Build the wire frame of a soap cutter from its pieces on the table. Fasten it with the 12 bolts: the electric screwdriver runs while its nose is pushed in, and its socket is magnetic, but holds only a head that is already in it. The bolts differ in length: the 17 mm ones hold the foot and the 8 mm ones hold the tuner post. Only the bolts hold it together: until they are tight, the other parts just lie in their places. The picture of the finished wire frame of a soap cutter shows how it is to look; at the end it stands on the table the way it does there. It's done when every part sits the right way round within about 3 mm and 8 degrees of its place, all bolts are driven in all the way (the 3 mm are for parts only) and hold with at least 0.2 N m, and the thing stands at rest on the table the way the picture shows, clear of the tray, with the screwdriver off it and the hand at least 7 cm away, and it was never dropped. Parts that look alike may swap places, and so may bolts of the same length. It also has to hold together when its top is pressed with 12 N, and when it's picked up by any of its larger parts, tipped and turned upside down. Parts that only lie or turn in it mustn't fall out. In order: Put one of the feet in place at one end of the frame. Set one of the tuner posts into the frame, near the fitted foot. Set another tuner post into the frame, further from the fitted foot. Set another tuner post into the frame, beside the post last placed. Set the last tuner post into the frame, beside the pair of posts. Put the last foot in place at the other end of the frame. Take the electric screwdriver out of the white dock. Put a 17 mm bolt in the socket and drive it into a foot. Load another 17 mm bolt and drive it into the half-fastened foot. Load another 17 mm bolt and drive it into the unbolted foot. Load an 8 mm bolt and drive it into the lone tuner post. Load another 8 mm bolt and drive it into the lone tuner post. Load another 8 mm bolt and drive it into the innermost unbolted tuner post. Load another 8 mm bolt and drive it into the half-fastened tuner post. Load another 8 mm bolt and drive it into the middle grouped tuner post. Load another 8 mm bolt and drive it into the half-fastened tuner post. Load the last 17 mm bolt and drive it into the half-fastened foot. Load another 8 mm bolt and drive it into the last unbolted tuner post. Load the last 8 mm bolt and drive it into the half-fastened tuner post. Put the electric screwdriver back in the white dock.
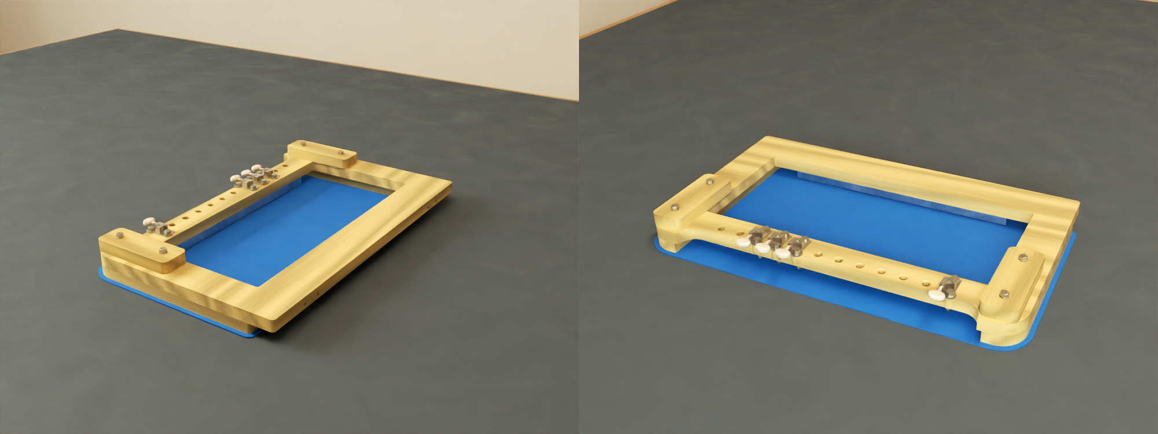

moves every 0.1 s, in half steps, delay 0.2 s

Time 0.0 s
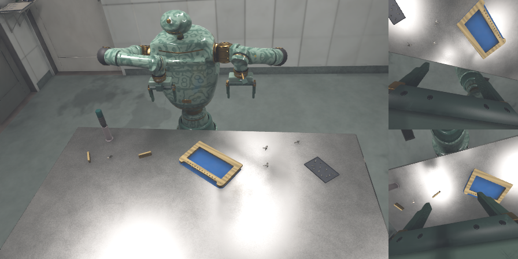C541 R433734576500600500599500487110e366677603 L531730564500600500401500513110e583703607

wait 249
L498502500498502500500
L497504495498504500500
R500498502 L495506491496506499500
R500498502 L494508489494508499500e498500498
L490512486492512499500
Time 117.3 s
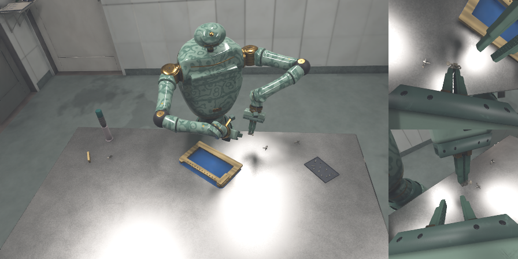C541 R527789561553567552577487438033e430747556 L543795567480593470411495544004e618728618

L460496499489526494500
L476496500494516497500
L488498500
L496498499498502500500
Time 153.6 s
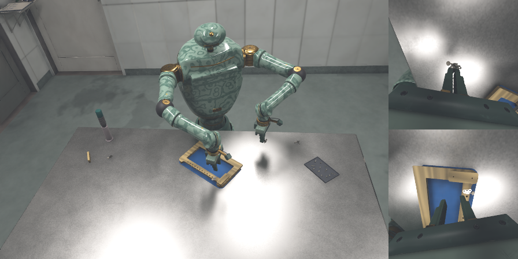C541 R497800516509599512463514408033e436729553 L559803560499600498451498413004e611734610

R534482552509458473500 L470492507487554504500
R534482552507458471500 L470492509487554502500
R534482550505458470500 L470492509487554502500
R534482550503458468500 L470492507486554502500
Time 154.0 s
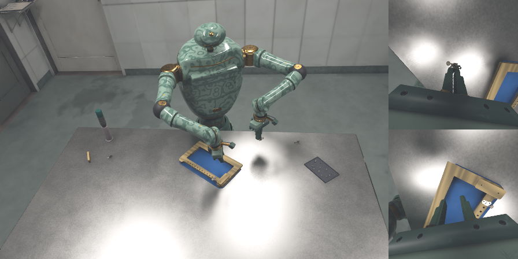C541 R504796527522595524499524403033e433731553 L553800561495599491423491437004e612731611

R534482550502460466500 L470492507484554499500
R532482548500462465500 L470492507484552497500
R532482548500462465500 L470492507484552497500
R534480550498462463500 L470492507482552497500
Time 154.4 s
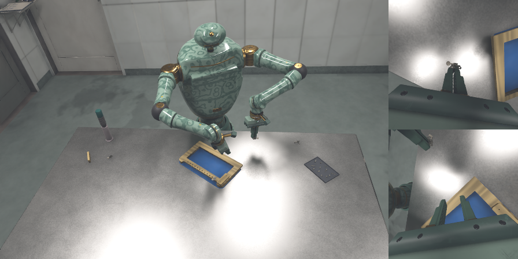C541 R512792538534587535535522409033e430734554 L547798563490598484404486474004e612730611

R534480550496464463500 L470490507482552497500
R532480550496466463500 L468490507481552495500
R530484548496470467500 L470492507481552493500
R527490541497476471500 L470494507481552493500
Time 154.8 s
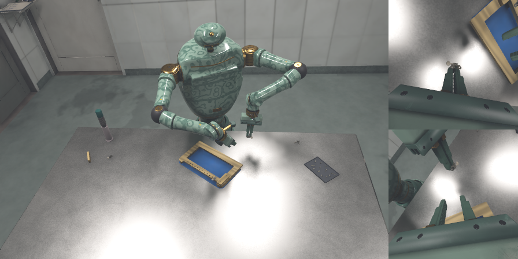C541 R519789549545578544563508423033e428739554 L541797564485596477402488515004e612728610

R523498532498484477500 L472492507481546493500e497498495
R518504527498490486500 L477492506483540493500
R515508521499494492500 L481494505487532494500
R512508514 L485496504489524496500
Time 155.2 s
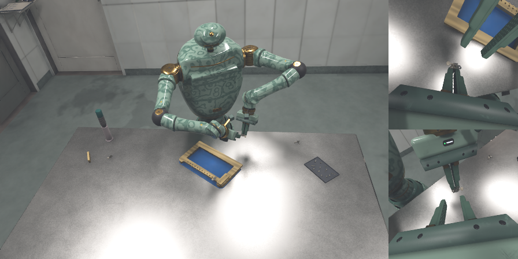C541 R525787558552568551576490436033e429745555 L535795565480593470414498551004e610727609

R507508509 L491496505492514497500
R503506505
R502504502 L500498502500502500500
hold
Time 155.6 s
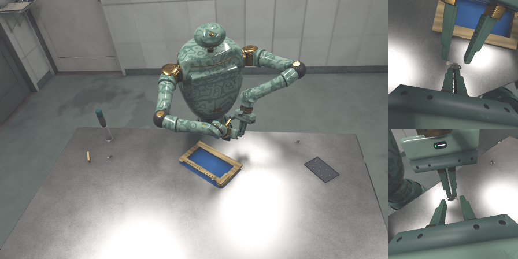C541 R527788561553566552577487438033e430747556 L531795566477591466425506566004e610726608

hold
R500498502
hold
hold
hold
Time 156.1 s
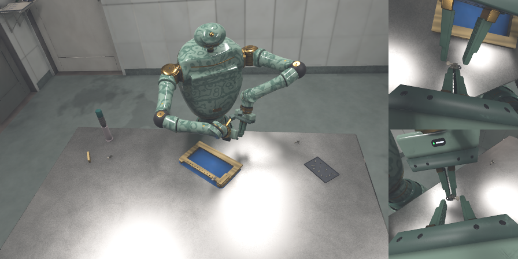C541 R527789561553567552577487438033e430748556 L531794566477591466426506567004e610726609

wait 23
R502502502498500502500
R504506503499500504500
R506506503499500506500
R506506503499500506500
R506506503e511492498
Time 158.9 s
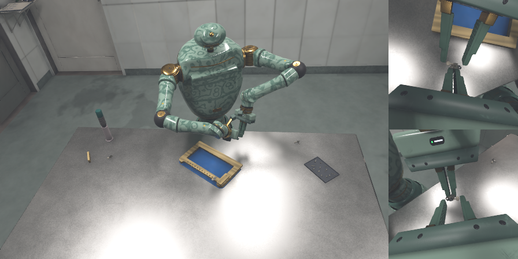C541 R528790561552568552577489438033e431747555 L531794566477591466426506567004e610726609

R505506505
R505506507
R507506507
R507506505
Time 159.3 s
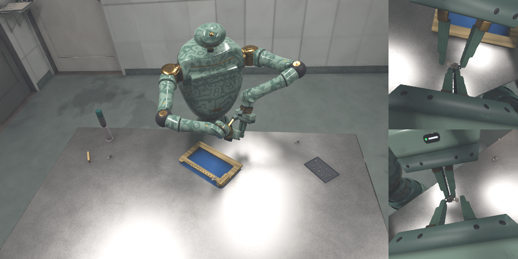C541 R529791562550569552578490438033e433746555 L531794566477591466426506567004e610725609

R500498502
R498498500
hold
hold
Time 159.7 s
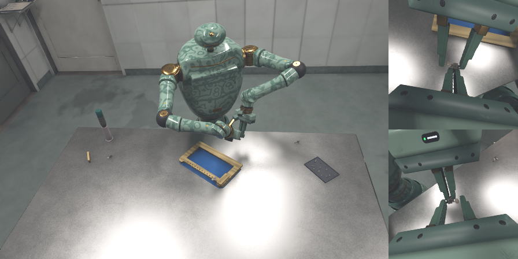C541 R530792563550569552578490438033e433747555 L531795566477591466426506567004e610726609

hold
hold
R500498502500500500467
hold
hold
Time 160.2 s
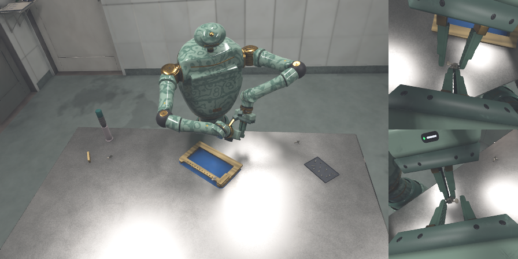C541 R530792562550569552578490438030e433747555 L531795566477591466426506567004e610726609

hold
R500500500
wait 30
L500498502500500500518
hold
hold
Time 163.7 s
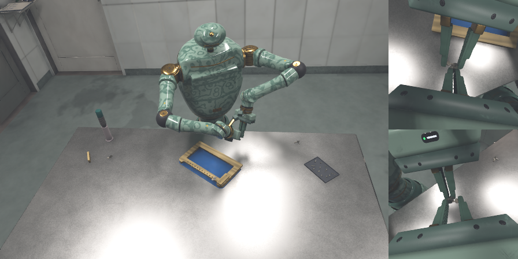C541 R530792562550569552578490438024e433747555 L531795566477591466426506567004e610726609

hold
R500498502
R498496502 L502496502
R496494499 L503490505
R493492495500502502500 L505482507
R489492492501504504500 L507478509502496500524
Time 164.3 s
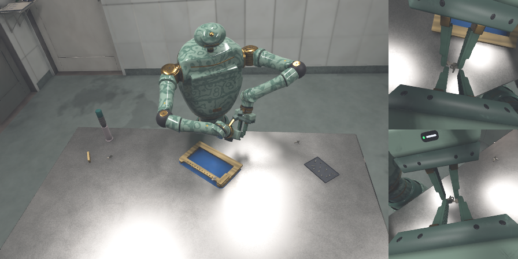C541 R530792562550569552578490438024e433747555 L531794566477591466426506567022e610725609

R482494487503508509500 L512478510504488503500
R472496483502512514500 L521480510507480507500
R461500479502518523500 L527488507510470510500
R453504476505526529500 L532496503514460511500
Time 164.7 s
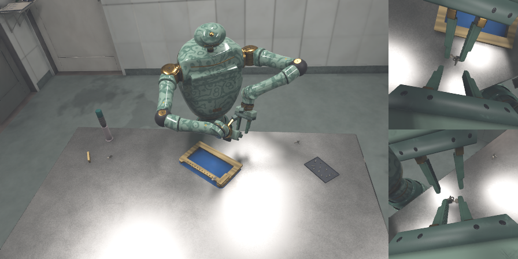C541 R527791560550570551576493435024e432745555 L533790568478592467423505564046e612723611

R446508471504532533500 L533502499516452513500
R440510470504536535500 L535506498516448513500
R441508468502538535500 L537506496516446513500
R441506468500538535500 L537506496516446513500
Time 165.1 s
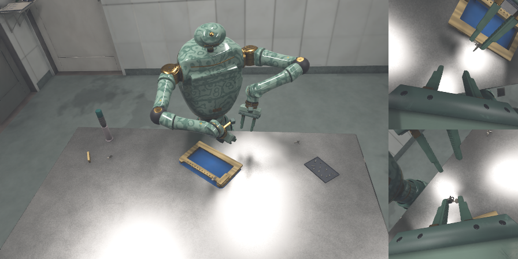C541 R518792555544578544562509422024e426740555 L540789569479593469408492539046e616724616

R439508467500540535500 L537508498516446513500
R440508470501540533500 L535508498516446513500
R438510469499542532500 L537508498516446513500
R438510469497542530500 L537508498514446511500
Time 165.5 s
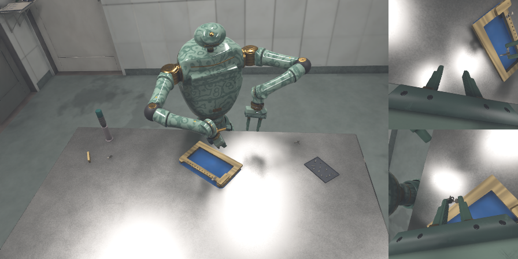C541 R505793547534588534533523408024e420734556 L548790568481594472402480499046e619728620

R438510471495542528500 L539508499514444511500
R438510471493544527500 L537510498514444511500
R440508470492544525500 L537508498515446509500
R440506470492544525500 L537508498515446509500
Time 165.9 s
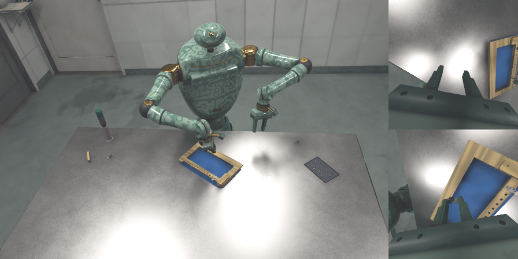C541 R492796541523595523497525403024e414730557 L556792567483596476414474456046e622731624

R441506468490546523500 L537508498513444508500
R443508466488546520500 L537508498513444508500
R446510471489542518500 L539508499513444508500
R453512478489536516500 L539508499511444506500
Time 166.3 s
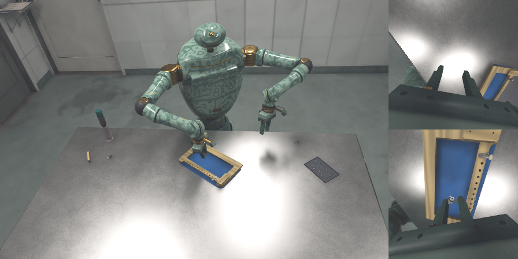C541 R479798533511599511461515409024e409728559 L564794567486597480441475423046e624733628

R464516484490526512500 L537508498511444506500
R478520488493518507500 L537508498511444506500
R489522494497510504500 L537508498511444506500
R494522497 L535508498511444506500
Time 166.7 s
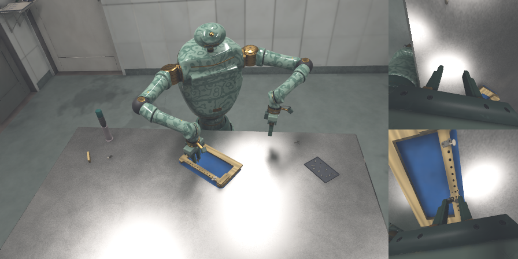C541 R468801527501600501436502424024e406728560 L573797566489598483486482403046e626735631

R498518500 L535508496509444506500
R500512500 L537506496510444504500
L537506496510444504500
R500502500 L537508498510444504500
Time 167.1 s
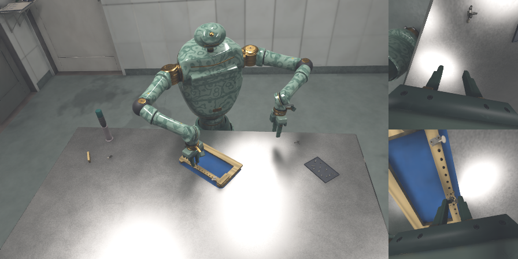C541 R467806527500600501433500425024e406730560 L581799565491599487528490405046e626737633

L537508498510442502500
L537508498508442501500
L537508498508444501500
L537508496508444501500
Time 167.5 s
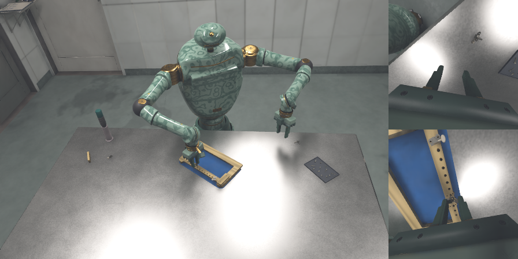C541 R467807526500600501433500425024e406730560 L588800565493599490562496422046e626738634

L537506496508442501500
L537506498508442499500
L539506499506442499500
L539506497506444499500
